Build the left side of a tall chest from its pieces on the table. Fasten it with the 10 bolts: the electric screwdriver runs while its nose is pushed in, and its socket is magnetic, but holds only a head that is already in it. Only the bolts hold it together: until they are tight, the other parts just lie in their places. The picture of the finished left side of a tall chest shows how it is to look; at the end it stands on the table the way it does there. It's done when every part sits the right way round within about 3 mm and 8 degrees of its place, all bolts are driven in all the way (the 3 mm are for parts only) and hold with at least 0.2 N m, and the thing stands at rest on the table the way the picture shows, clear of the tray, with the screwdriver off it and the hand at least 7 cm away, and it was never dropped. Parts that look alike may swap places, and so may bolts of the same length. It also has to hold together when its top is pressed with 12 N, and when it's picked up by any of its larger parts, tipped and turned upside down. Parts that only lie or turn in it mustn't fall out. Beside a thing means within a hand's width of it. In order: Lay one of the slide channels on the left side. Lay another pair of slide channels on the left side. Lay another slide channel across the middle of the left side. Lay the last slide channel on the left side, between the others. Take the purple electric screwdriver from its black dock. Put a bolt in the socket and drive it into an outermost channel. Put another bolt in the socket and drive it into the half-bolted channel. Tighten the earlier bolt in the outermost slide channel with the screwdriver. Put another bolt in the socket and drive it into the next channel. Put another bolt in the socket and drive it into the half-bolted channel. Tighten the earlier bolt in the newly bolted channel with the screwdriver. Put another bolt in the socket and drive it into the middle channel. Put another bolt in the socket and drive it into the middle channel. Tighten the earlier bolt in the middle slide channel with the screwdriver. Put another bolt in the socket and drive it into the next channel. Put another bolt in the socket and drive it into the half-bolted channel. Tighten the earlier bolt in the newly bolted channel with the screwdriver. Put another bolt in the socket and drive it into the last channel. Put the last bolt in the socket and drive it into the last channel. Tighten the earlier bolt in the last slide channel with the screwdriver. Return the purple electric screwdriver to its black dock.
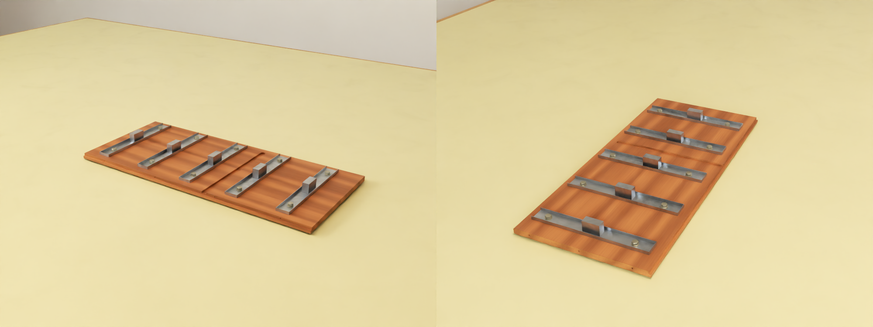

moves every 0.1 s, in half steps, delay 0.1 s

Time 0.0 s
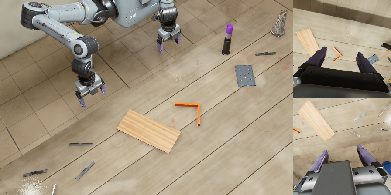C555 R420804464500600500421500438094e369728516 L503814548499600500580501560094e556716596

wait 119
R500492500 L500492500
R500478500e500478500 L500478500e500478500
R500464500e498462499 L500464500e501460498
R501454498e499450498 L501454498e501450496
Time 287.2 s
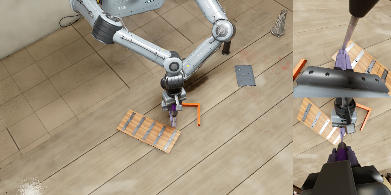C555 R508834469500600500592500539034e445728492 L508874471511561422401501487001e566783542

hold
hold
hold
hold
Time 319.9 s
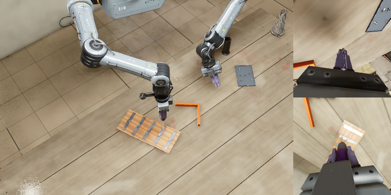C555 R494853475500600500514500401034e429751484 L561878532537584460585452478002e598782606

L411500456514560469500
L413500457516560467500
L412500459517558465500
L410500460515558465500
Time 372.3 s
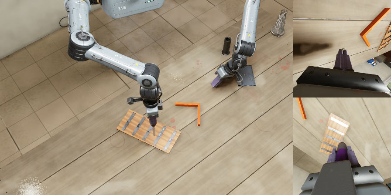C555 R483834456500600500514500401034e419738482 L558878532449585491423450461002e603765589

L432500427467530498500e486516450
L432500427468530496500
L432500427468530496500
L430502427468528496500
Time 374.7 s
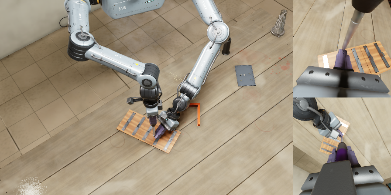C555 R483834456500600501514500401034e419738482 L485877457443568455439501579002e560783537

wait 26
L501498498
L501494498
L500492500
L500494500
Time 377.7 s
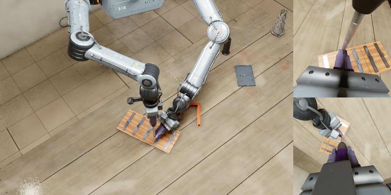C555 R483834456500600501514500401034e419738482 L485876457443568455439501579002e560782537

L500494500
L501494498
L501496498
L500496500
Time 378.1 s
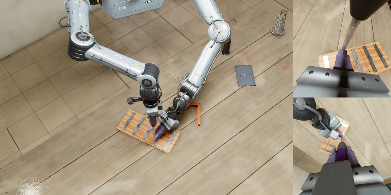C555 R483834456500600500514500401034e419738482 L485875457443568455439501579002e561782537

hold
hold
hold
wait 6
R500498500500484500500 L500498500
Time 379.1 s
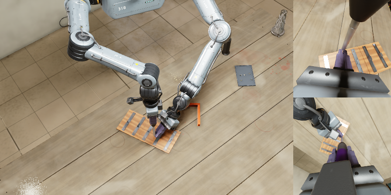C555 R483834456500600500514500401034e419738482 L485875457443568455439501579002e561781537

R500498500500448500500e508480502 L500496500
R500498500500418500500
R501498498500406500500
R500500500500406500500
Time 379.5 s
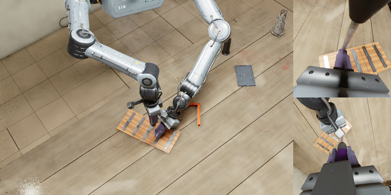C555 R484834456500600501556501417034e421734482 L485875457443568455439501579002e561781537

R500498500498406499500e512472508 L500496500
R501498498498406501500 L501496498
R500498500498406501500
R501498498498406499500
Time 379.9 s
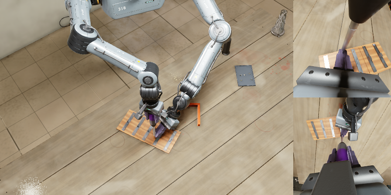C555 R484834456500600501599501485034e424728484 L485875457443568455439501579002e562781537

R499502498500406500500e504494501
R500502500500420500500e499508498 L500498500
R500502500498458499500
hold
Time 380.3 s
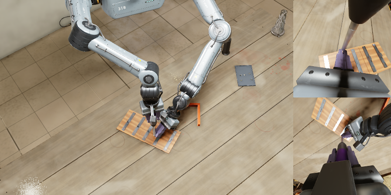C555 R484834457499600500593500538034e424728484 L485875457443569455439501579001e561781537

hold
hold
hold
hold
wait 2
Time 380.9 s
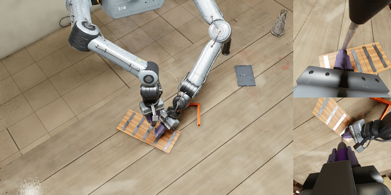C555 R484834457499600500592501539034e424727484 L485875457443569455439501579001e561781537

hold
hold
hold
hold
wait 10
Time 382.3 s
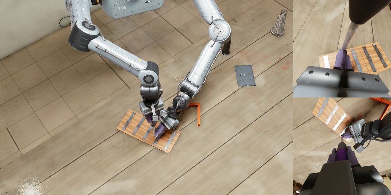C555 R484834457499600500592501539034e424727484 L485875457443569455439501579001e561781537

hold
L500498500499500502514
L500498500499500502509
hold
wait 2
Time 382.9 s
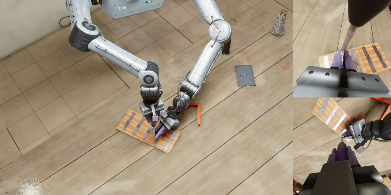C555 R484834457499600500592501539034e424728484 L485874457442568455439501579010e561781537

L506502506
L515500513
L534498525502498501500
L551498538508494502500
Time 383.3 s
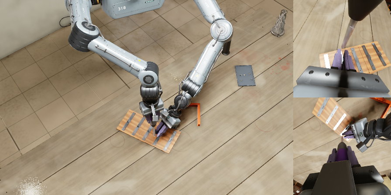C555 R484834457499600500592501539034e424728484 L489874460442568455438500579010e566780540

R502498501500508500500 L566500551517488507500
R500500500500518500500 L574500560528478513500
R500504500500536500500 L578502566535472515500
R500508500500558500500 L578504568539470516500e556482550
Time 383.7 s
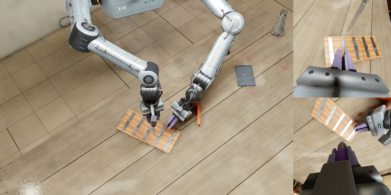C555 R484835457499600500597501524034e423729484 L505874473444572459428481566010e580778550

R500512500500576500500 L576504567539468516500
R501512498500586500500 L576502567539468516500
R500514500500592500500 L575502569540466514500
R500514500501592498500 L576504567540466512500
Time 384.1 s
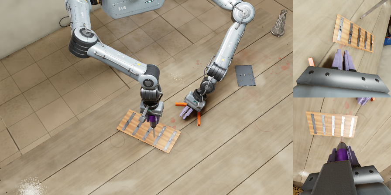C555 R484838456500600500592500461034e421737482 L522875488444577468418456536010e590774562

R500512500502592499500 L576504565538466512500
R501512498502592501500e496528499 L576504565539466510500
R501512498500586500500 L576504565539466508500e526478544
R499512502500572500500 L576502567539464508500
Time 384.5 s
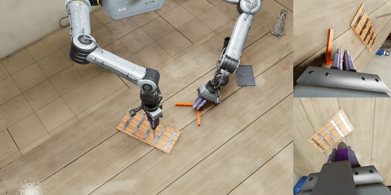C555 R484841456500600501546501411034e420743482 L540876503446581477417444498010e598771574

R501518498500556500500 L577502563538464507500
R499538502502540501500 L577508569538464505500
R501536502500522500500 L576504567539464503500
R501528498498508499500 L578502566537462503500
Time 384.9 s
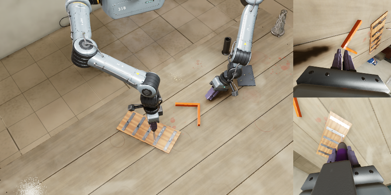C555 R483848456500600501515501401034e421749482 L557877518448584486426448458010e602767583

R501516498 L578502566537462503500
L578504568537462501500
L574504564536462498500
L576504565536462498500e505486518
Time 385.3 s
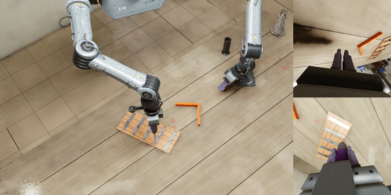C555 R484850456501600500514500401034e421751482 L577877535451587496447467422010e604764591

L576502567536462498500
L576502565535462496500
L569504561533464495500
L561506554529468494500
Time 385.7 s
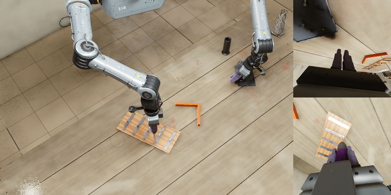C555 R484850456501600500514500401034e421751482 L593878549453588505472490404010e605762594

L547520539522476496500
L532536526513486498500
L515540513507492498500
L505532506
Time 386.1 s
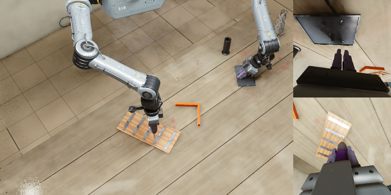C555 R483850456501600500514500401034e421751482 L599884554454588508482500402010e603766592

L500520500
hold
hold
hold
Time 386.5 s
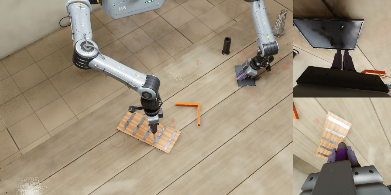C555 R484850456501600500515500401034e421751482 L599887554454589508482500402010e603768591

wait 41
R500500500
R500502500 L500502500
R502504501 L500506500
R502504501 L498510499
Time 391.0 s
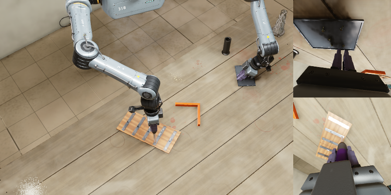C555 R484851456501600500514500401034e421751482 L599887554455589508482500402010e603768590

R500502500 L498512499
R498500499 L498508499
R498500499 L500504500
hold
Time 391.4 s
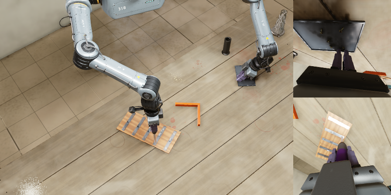C555 R483851456501600500514500401034e421752482 L599889554454589508482500402010e602769589

R501498498
hold
R502500499
hold
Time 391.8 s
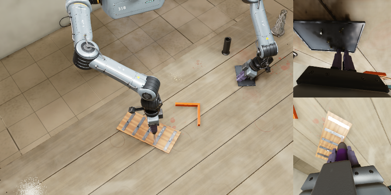C555 R483852456501600500514500401034e421752482 L599889554454589508482500402010e602769589

R500500500
hold
hold
hold
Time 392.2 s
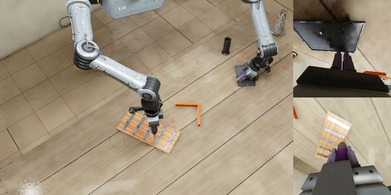C555 R484852456501600500514500401034e421752482 L599889554455589508482500402010e602769589

R500498500
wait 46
L500502500
R500500500 L500504500
L500506500500502500500
R498500499 L500506500
R498500499 L500502500500502500500
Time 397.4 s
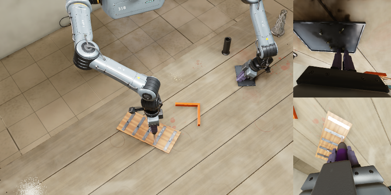C555 R483852456501600500514500401034e421752482 L599890554455589509481500402010e602770589

R498500499
hold
R501498498
R502498499
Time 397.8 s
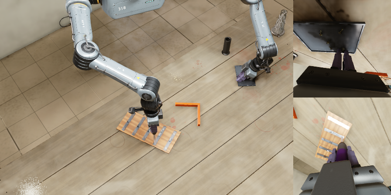C555 R483852456501600500515500401034e421752482 L599890554455589509481500402010e602770589

hold
R502498501
hold
R500500500
L500502500500500500490
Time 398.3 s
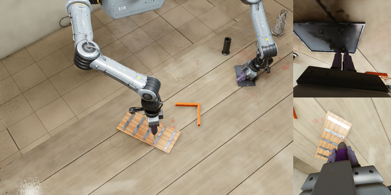C555 R483853456500600500514500401034e422752482 L599890554454589509481500402010e602770589

hold
hold
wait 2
L499502498
hold
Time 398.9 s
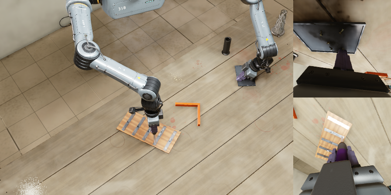C555 R484852456500600500515500401034e422752482 L599890554455589509481500402002e602770588

hold
hold
hold
hold
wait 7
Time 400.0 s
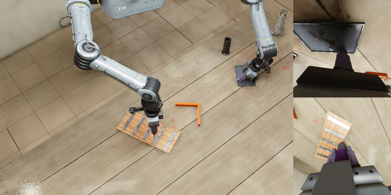C555 R483853456500600500514500401034e422752482 L599890554455589509481500402002e602770588

hold
hold
hold
hold
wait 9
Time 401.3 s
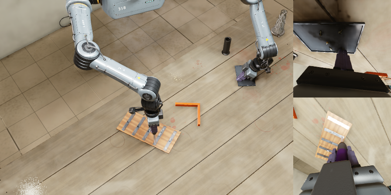C555 R483853456500600500514500401034e422752482 L599890554455589509481500402002e602770588

hold
hold
hold
hold
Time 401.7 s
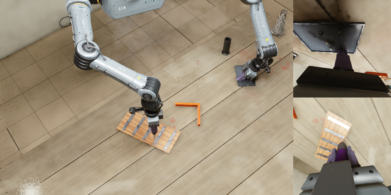C555 R483853456500600500514500401034e422752482 L599890554455589509481500402002e602770588

hold
hold
hold
hold
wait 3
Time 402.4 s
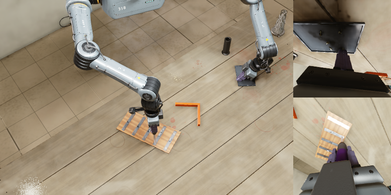C555 R483853456500600500514500401034e422752482 L599890554455589509481500402002e602770588

hold
hold
hold
hold
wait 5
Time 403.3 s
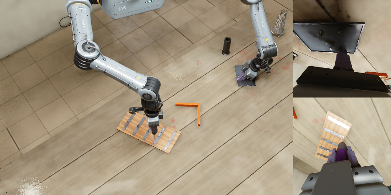C555 R483853456500600500514500401034e422752482 L599890554455589509481500402002e602770588

hold
hold
hold
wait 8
L498494499
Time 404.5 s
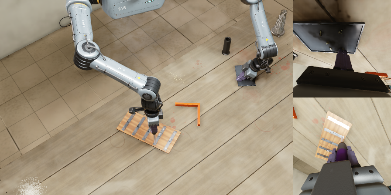C555 R483853456500600500514500401034e422752482 L599890554455589509481500402002e602770588

L498482499
L496462499
L491446495496502499500
L472452483490506497500
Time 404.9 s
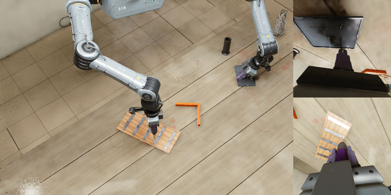C555 R483853456500600500514500401034e422752482 L598882554455589508480499402002e604765593

L449470470482510497500
R500502500 L427488457475514494500
R500504500 L416498452471516491500e504488520
L412502446470518489500
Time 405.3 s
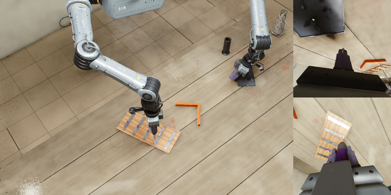C555 R483853456500600500514500401034e422752482 L581879544461592495468481407002e605761600

R500506500 L412500446468518488500
L411500448468518488500
R499508502 L411500448469518486500
L409500447471518485500
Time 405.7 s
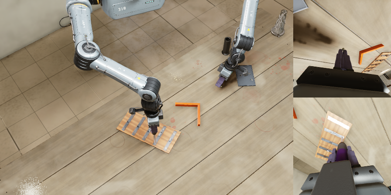C555 R484853456500600500515500401034e422753482 L560879532468592478452464420002e605763599

L411500448472518483500
L411500450472518481500
L411500450472518481500e483532453
L411500450473518479500
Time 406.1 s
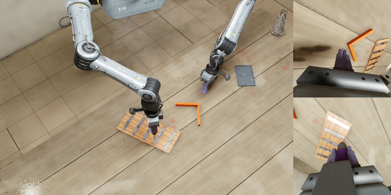C555 R483853456500600500514500401034e422753483 L543879522476590464438457434002e602770591

L413500449473518479500
L411502450475516478500
R500506500 L413500449476516476500e460548433
R500506500 L413500449476516476500
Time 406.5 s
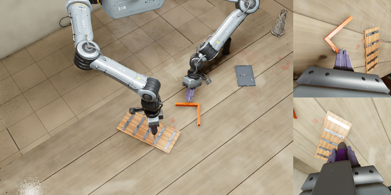C555 R483853455500600501515500401034e422753483 L520879509487584448421459454002e594781577

R499506502 L415500449477516474500
L410500452479516473500
L410500452479514473500e423536416
R500506500 L411498450479514473500
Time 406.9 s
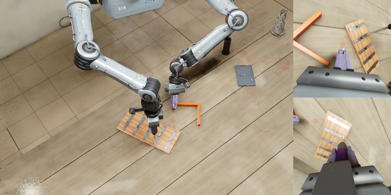C555 R483853456501600500515500401034e422753483 L500879498496576435409470470002e579790561

L413498449480512471500
R499506502 L415498451480512469500
L412496452482512469500
R499508502 L422496455485510473500
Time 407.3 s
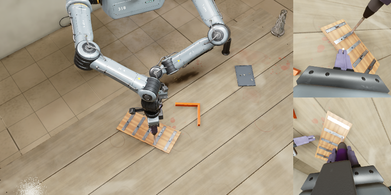C555 R483853456501600500515500401034e422753483 L483878488505566425403486481002e556794543

L436498464488508478500
L450506470491506483500
L464516472494504486500
L478528475497502491500
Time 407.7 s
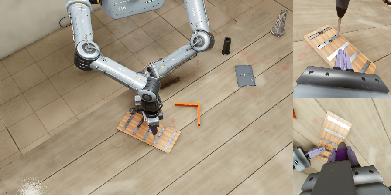C555 R483854456500600500515500401034e422753483 L471879480511559420401499486002e539796538

L493536475
L499532481
R500508500 L502520488500500500500
L502514494
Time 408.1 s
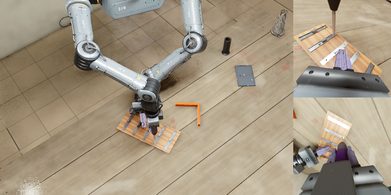C555 R483854455500600500515500401034e422753483 L470886476512558420401501486002e533799539

L501510498
L500508500
L500506500
L500504500
